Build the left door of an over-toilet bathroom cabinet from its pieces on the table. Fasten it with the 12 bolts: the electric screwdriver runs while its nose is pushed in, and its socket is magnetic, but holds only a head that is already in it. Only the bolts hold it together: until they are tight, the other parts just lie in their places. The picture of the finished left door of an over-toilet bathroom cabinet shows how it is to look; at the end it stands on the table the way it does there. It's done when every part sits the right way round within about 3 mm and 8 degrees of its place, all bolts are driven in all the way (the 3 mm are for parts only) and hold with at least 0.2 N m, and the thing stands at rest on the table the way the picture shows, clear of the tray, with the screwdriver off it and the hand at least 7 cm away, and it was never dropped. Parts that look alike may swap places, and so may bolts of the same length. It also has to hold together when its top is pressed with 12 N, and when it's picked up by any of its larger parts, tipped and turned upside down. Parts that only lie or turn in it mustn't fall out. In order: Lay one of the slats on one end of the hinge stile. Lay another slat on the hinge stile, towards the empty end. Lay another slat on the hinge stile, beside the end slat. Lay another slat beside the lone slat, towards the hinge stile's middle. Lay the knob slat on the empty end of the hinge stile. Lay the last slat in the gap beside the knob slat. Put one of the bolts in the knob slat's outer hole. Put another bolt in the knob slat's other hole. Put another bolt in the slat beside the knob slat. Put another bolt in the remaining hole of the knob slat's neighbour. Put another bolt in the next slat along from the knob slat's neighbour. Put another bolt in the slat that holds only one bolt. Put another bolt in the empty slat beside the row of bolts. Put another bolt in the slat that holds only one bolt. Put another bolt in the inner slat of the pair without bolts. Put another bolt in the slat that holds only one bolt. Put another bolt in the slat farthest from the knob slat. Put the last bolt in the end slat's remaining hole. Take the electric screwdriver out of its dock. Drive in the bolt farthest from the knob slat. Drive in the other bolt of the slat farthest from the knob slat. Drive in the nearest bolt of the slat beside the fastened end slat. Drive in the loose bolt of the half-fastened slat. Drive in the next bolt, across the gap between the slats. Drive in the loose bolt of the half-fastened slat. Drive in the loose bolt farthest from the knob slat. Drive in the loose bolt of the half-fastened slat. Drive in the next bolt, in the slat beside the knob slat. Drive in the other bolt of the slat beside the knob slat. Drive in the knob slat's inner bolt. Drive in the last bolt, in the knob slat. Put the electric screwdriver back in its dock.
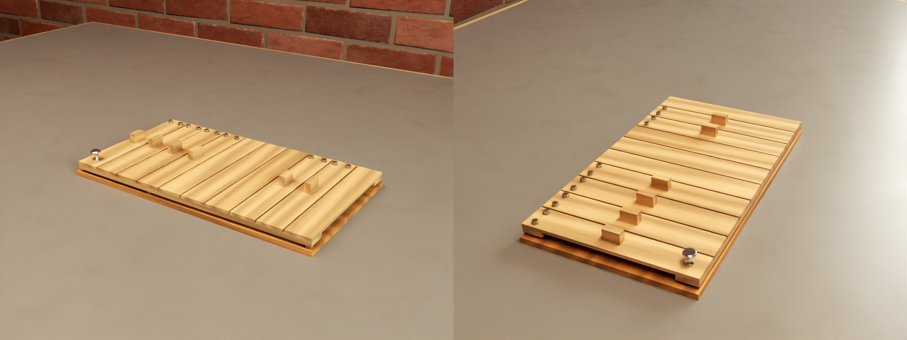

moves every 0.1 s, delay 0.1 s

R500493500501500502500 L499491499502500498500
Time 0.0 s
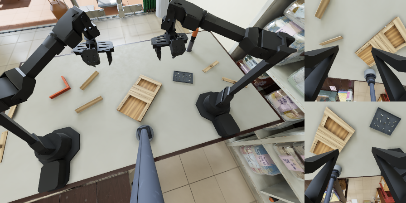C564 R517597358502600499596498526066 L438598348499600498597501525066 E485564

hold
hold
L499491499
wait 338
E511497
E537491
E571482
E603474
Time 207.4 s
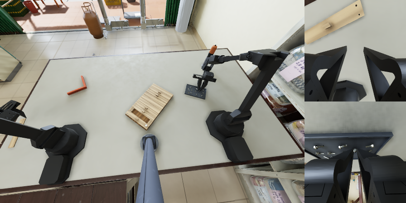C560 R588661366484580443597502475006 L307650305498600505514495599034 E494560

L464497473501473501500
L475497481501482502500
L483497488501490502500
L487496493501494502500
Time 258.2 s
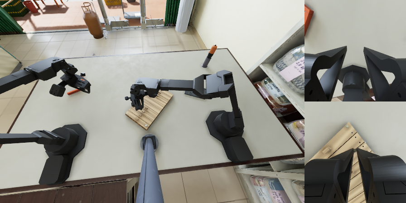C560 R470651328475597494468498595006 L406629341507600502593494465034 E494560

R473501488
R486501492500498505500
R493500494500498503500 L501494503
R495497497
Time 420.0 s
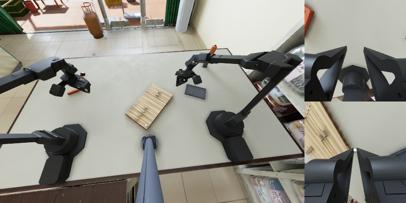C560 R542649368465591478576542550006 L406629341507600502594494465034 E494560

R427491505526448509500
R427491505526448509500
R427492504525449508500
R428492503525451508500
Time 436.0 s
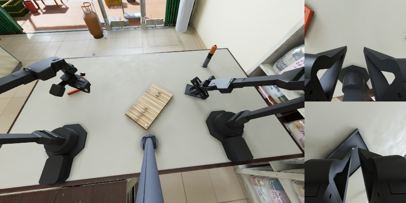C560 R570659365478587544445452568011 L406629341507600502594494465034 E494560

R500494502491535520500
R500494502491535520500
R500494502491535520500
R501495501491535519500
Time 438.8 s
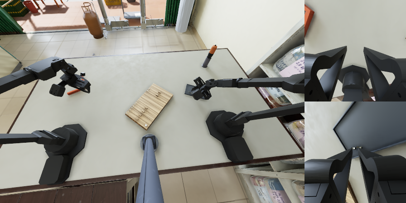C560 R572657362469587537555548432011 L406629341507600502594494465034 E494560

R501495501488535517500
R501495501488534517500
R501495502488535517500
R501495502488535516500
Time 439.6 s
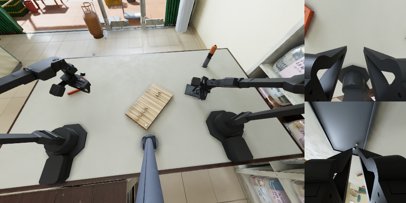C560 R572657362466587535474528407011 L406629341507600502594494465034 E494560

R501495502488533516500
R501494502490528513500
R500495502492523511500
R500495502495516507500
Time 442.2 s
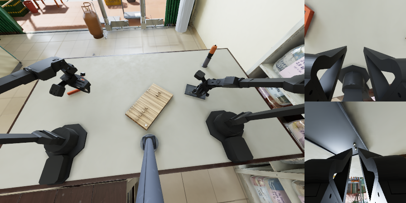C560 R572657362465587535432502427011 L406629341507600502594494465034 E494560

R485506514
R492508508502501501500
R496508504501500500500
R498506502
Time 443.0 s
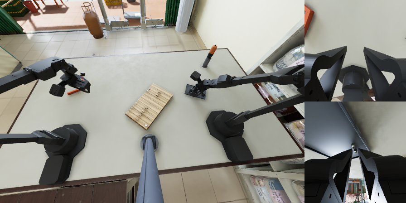C560 R569662365465587536431502428011 L406629341507600502594494465034 E494560

R499500500500500500500
hold
hold
hold
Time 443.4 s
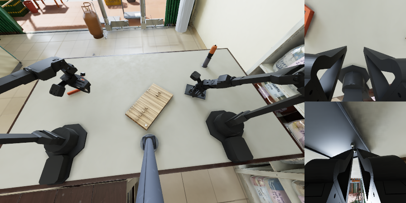C560 R568662365465587536431502428006 L406629341507600502594494465034 E494560

hold
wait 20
R499497502501500501500
R496491506502500502500
R495486507503500502500
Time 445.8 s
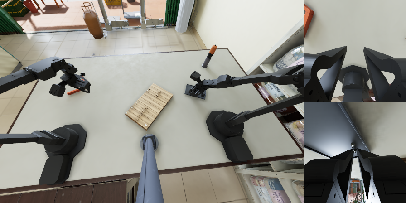C560 R568662365465587536431502428006 L406629341507600502594494465034 E494560

R495483508
R496478509
R496474507
R494470506504495500500
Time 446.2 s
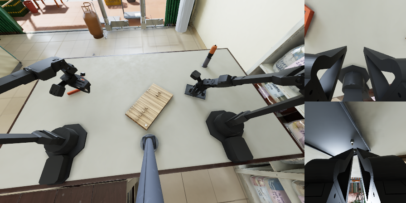C560 R568660365465586536431502428006 L406629341507600502594494465034 E494560

R491465507506488497500
R484468507509475493500
R476475507512461488500
R469483506514449486500
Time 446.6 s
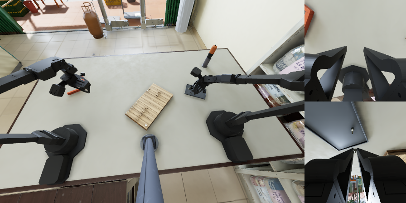C560 R567652366464587535438506421006 L406629341507600502594494465034 E494560

R464488506516444485500
R463492506516442486500
R462493506516443488500
R462493506516443489500
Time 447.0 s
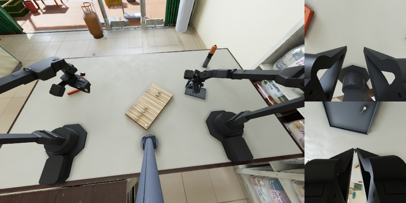C560 R558650367461589526495526404006 L406629341507600502594494465034 E494560

R461493506517442490500
R460493505517442492500
R460493505517442493500
R460493505518442494500
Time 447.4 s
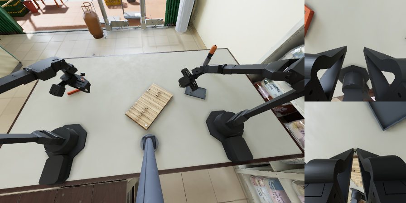C560 R547649368460590515557538427006 L406629341507600502594494465034 E494560

R460493505518441496500
R460493505518440497500
R461493505518441498500
R461492505517441499500
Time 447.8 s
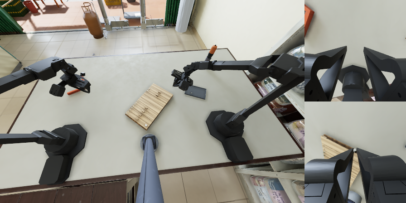C560 R536650368460592505590540486006 L406629341507600502594494465034 E494560

R460492505518441501500
R460491505517441502500
R460491506517441504500
R460491506517441505500
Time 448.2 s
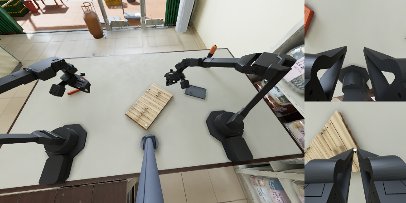C560 R526649369461592495578535552006 L406629341507600502594494465034 E494560

R460491505517440506500
R459490505517440508500
R459490504516441509500
R460490504515441510500
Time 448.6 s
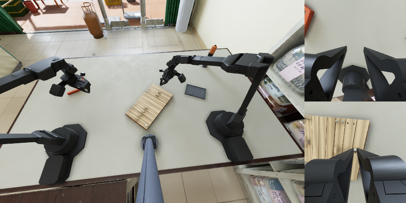C560 R515649371464592486525524594006 L406629341507600502594494465034 E494560

R461491504515442511500
R462494503514445512500
R465498501512451512500
R470502499509462510500
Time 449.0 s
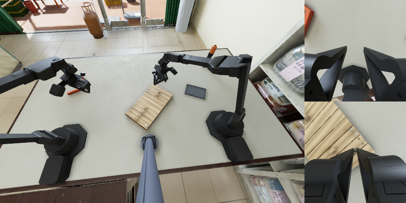C560 R504649372467592477460509591006 L406629341507600502594494465034 E494560

R478504498506476507500
R486504497503488505500
R491503497502495503500
R494500498
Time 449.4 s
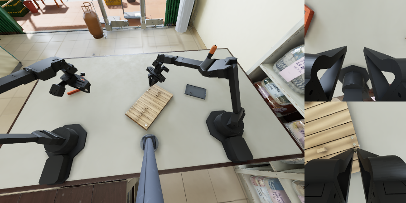C560 R498654371470591472432500574006 L406629341507600502594494465034 E494560

R496498499501498502500
hold
hold
hold
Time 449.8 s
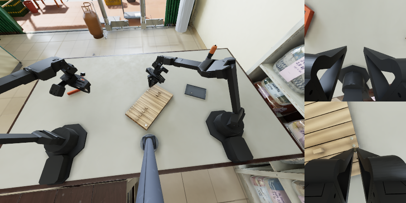C560 R497655371469591472431499573006 L406629341507600502594494465034 E494560

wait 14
R497495501501500502500
R498496501
R498497501
R498497501
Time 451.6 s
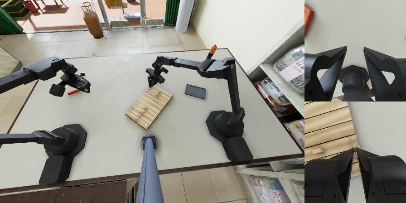C560 R497656371469591472431499573006 L406629341507600502594494465034 E494560

R498497501
R498497501
R498497501
R498497501
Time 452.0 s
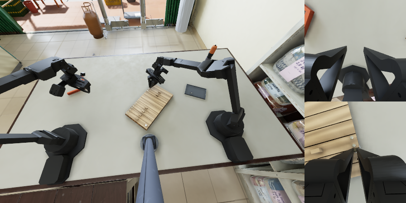C560 R497657371469591472431499573006 L406629341507600502594494465034 E494560

R498496501500500502500
R498496501
R498496501
R499496502499500503500
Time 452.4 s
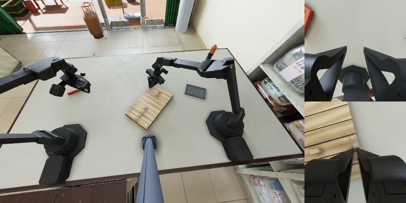C560 R497657370469591472431499572006 L406629341507600502594494465034 E494560

R499495503496500506500
R500495503493501509500
R500495503491501511500
R501495503491501512500
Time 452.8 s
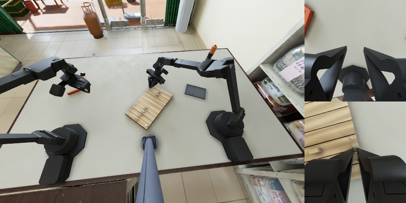C560 R497658371465588468431499572006 L406629341507600502594494465034 E494560

R500494503490501513500
R500494503491501512500
R500494503492501511500
R500494503494501508500
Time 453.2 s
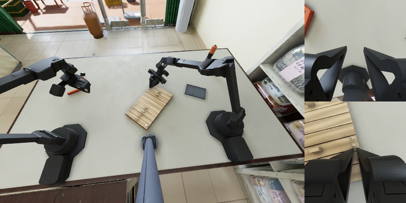C560 R497658371455579459431498573006 L406629341507600502594494465034 E494560

hold
hold
hold
hold
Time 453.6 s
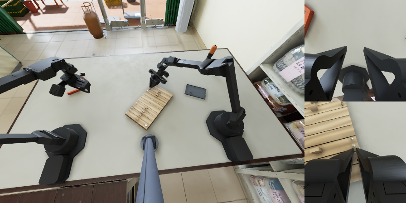C560 R497658371451575456432499573006 L406629341507600502594494465034 E494560

hold
hold
hold
hold
R500494503501500502500
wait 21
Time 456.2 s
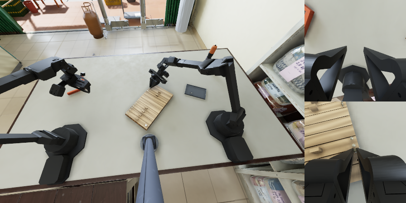C560 R497658371451575456432498573006 L406629341507600502594494465034 E494560

hold
hold
hold
hold
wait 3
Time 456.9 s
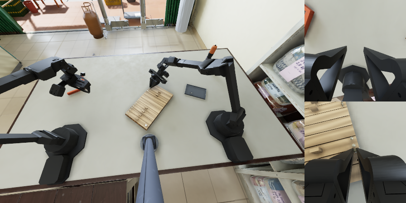C560 R497658371451575456432498573006 L406629341507600502594494465034 E494560

hold
R500494503501500501514
R500494503501500501512
hold
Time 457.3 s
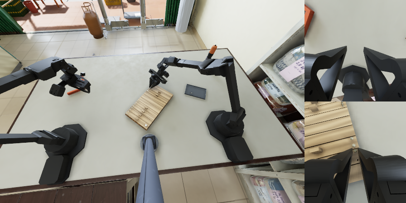C560 R497658371451575455432498573014 L406629341507600502594494465034 E494560

hold
R498489505502501502500
R497479506503501503500
R496471507504501504500
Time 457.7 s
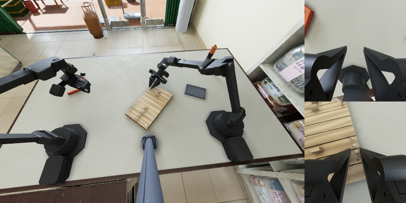C560 R497658371451575455431499573018 L406629341507600502594494465034 E494560

R496466508
R496461508
R496457507
R503459506503504501493
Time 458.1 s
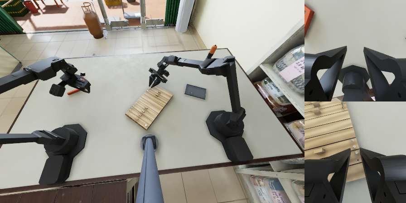C560 R497655371451575456432498573018 L406629341507600502594494465034 E494560

R517465503502510494500
R534472501500517486500
R553480499499525477500
R564485499499531472500
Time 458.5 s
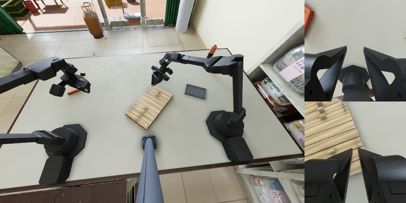C560 R503650370455579459440507580011 L406629341507600502594494465034 E494560

R571487498500535470500
R573489498501537469500
R575490497502539469500
R575491497503540470500
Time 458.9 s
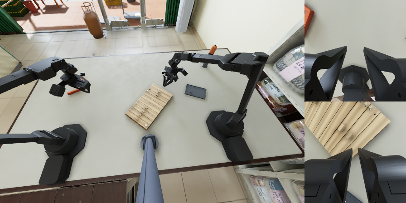C560 R525650368473591470482525595011 L406629341507600502594494465034 E494560

R576492496504541470500
R576493495505543471500
R576494494505544471500
R572496494506543473500
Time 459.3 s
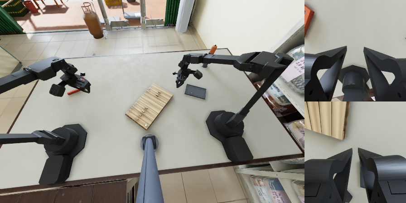C560 R549650366495598479535521591011 L406629341507600502594494465034 E494560

R564499495506538476500
R551504497505530482500
R535510499503520488500
R521511500502511494500
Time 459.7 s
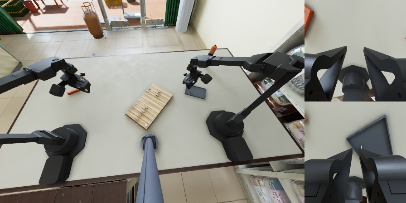C560 R568652364513597481572504569011 L406629341507600502594494465034 E494560

R511508501501505497500
R505506501
hold
R501500502501502500500
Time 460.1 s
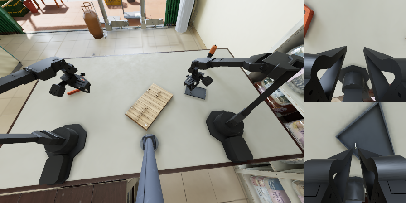C560 R572655363516597480576500565011 L406629341507600502594494465034 E494560

R501499502
hold
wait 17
R502502501
R504508499501500501500
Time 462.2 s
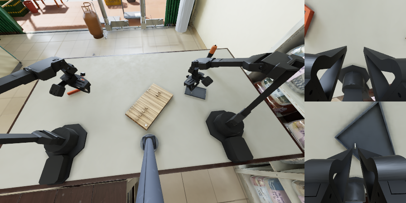C560 R572656363516597480577500564011 L406629341507600502594494465034 E494560

R504512498
R504513498
R502511499500499500500
R501509501
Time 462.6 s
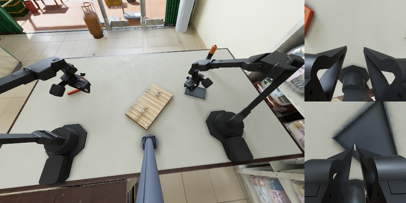C560 R573659363516597481577500564011 L406629341507600502594494465034 E494560

R501507501
R501504501501499501489
R501502501
hold
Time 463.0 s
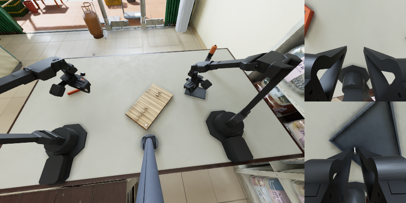C560 R573662362516597480576500564011 L406629341507600502594494465034 E494560

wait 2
R499496502501500501500
R498491504502500502500
R497486504503494502500
R496482505504485503500
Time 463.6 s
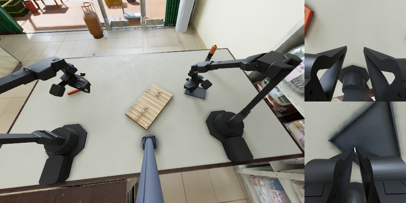C560 R573662362516597481576500565006 L406629341507600502594494465034 E494560

R495482506504471504500
R495486506504457504500
R496490506504448502500
R498493507504443501500
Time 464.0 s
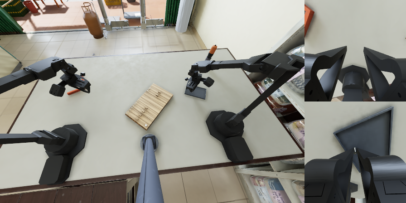C560 R573659363518598487551501586006 L406629341507600502594494465034 E494560

R498494507503446499500
R498496508502452498500
R498501506502464498500
R499506504501477498500
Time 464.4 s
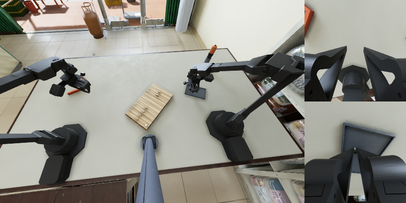C560 R573659365523597500496501600006 L406629341507600502594494465034 E494560

R499508502
R499507500500495499515
R499504500500497500505
R499501500500498500500
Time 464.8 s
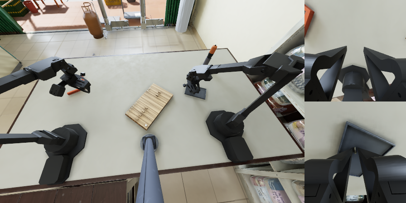C560 R573662365525597503483501598015 L406629341507600502594494465034 E494560

R497496502501499501500
R496491503502499502500
R495487504
R495483504503500502500
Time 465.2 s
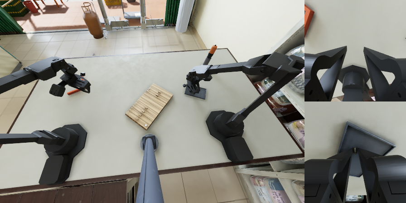C560 R573662365525597504482501598011 L406629341507600502594494465034 E494560

R497483504504512506500
R499485505507529511500
R502489505507546515500
R505491505507555517500
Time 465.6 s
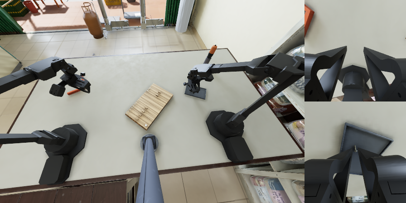C560 R573659365520598503498498600011 L406629341507600502594494465034 E494560

R505493503504558518500
R503493503503559518500
R502493503500560517500
R502492503498560516500
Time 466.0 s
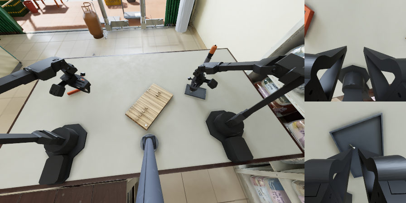C560 R575659366503600498559499581011 L406629341507600502594494465034 E494560

R502492502495559516500
R502492503493559516500
R502492503490559515500
R502492503488559515500
